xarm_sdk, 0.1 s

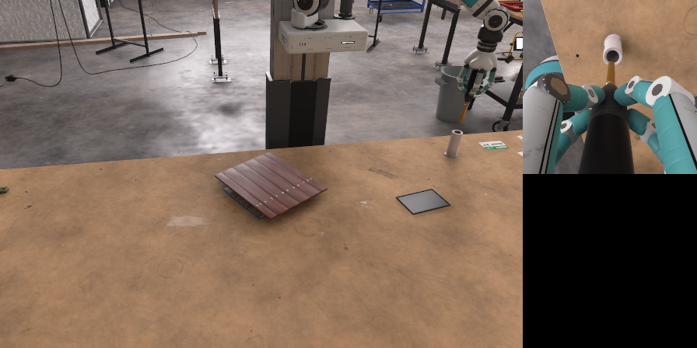R 450 518 278, -4 -3 -100, 50 -87 1, 27, tips 0 -22 145, 20 -7 145, 13 17 144, -13 17 144, -21 -7 145. Base. Camera 1742 -428 864, -82 11 -56, 14 99 0
arm.set_servo_cartesian([450.0, 518.3, 277.7, 179.7, 2.8, 29.7])
arm.set_gripper_position(144)
arm.move_thumb(0.0, -21.7, 144.7)
arm.move_index(20.0, -6.9, 144.8)
arm.move_middle(12.8, 16.7, 144.4)
arm.move_ring(-13.2, 17.1, 144.2)
arm.move_little(-20.8, -7.1, 144.6)
base.move(0.0, 0.0, 0.0)

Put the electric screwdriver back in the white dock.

arm.set_servo_cartesian([449.8, 518.3, 278.5, 179.8, 2.7, 29.8])
arm.set_gripper_position(65)
arm.move_thumb(-1.0, -0.7, 131.7)
arm.move_index(-7.9, 0.4, 126.6)
arm.move_middle(-5.4, -6.1, 124.5)
arm.move_ring(4.6, -5.6, 124.4)
arm.move_little(8.0, 1.1, 124.7)
base.move(0.1, 0.0, 0.0)
